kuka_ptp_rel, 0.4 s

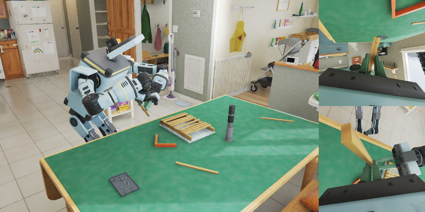R joints 109 51 -61 98 -61 105 51, 454 -229 241, -33 40 -85, 0 91 42, 7. L joints 117 13 -96 95 -74 20 138, 468 -191 192, 0 -91 -42, 94 -15 32, 15. Torso joints 367. Base. Camera 1091 -1533 804, -34 86 -37, 93 36 0

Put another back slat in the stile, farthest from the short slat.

R: PTP_REL {A1 0.02, A2 0.00, A3 0.00, A4 0.01, A5 -0.05, A6 -0.02, A7 0.03}
R: GRIP(35.5)
L: GRIP(0.0)
